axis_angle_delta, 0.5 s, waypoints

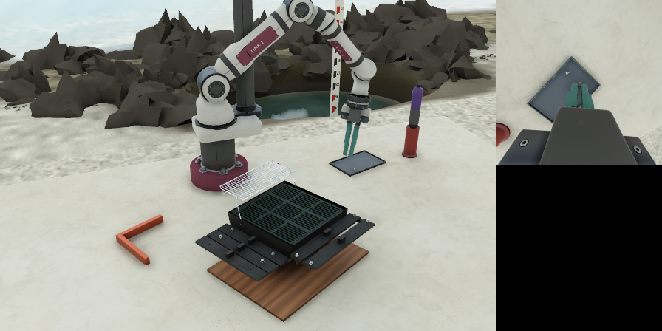R 62 388 48, 14 -21 -97, -58 -81 9, 6. Camera 1349 -300 773, -85 24 -47, 29 96 -3

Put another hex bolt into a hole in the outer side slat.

position: 3.8 -3.8 1.2; rotation: -0.44 0.13 0.89 45.0; gripper: 0.3
